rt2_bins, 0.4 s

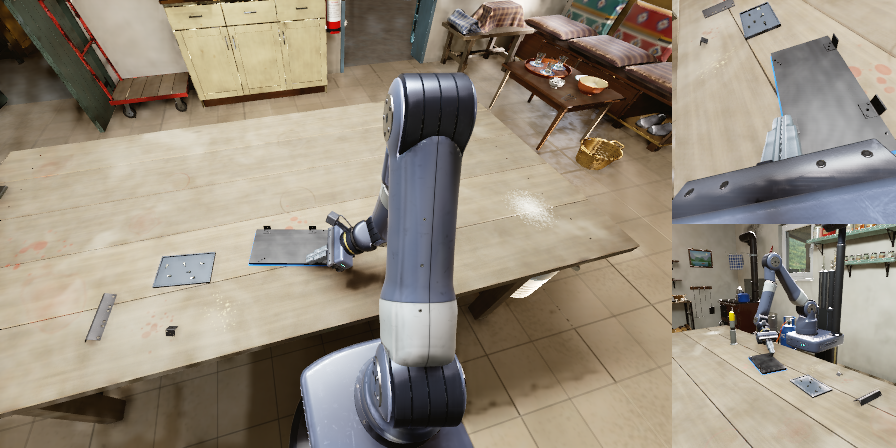R 421 96 33, 22 76 -62, 97 -26 3, 1. Base. Camera 14 134 689, 60 -16 -78, -25 -97 0

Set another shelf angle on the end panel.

0 127 128 127 128 128 128 254 128 128 128
